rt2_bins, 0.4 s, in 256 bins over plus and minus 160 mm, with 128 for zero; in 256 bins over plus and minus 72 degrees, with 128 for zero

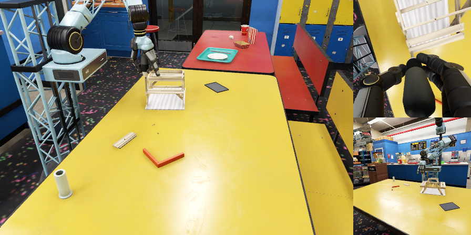R 459 17 245, 3 1 -100, 97 -24 3, 25, tips 0 -22 175, 30 17 178, 0 27 178, -30 95 176. Base. Camera 826 -1326 729, -12 86 -49, 99 14 -1

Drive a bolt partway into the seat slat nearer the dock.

0 130 127 128 128 128 156 237 128 128 128 128 128 128 128 128 128 128 128 128 128 128 128
